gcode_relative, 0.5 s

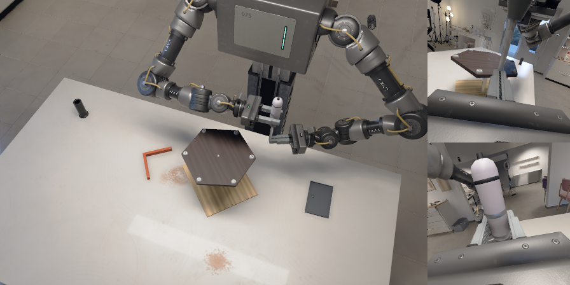R 337 142 385, -9 100 -1, 100 9 0, 34. L 335 136 241, 43 -90 1, -90 -43 1, 2. Base. Camera 1138 277 1402, -50 -24 -83, -40 92 -3

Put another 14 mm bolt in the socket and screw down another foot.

T1 G91 G1 X0.0 Y0.0 Z0.0 A0.0 B0.0 C0.0 S0.0
T2 G91 G1 X-0.2 Y-0.4 Z-1.3 A0.0 B0.2 C0.0 S41.6
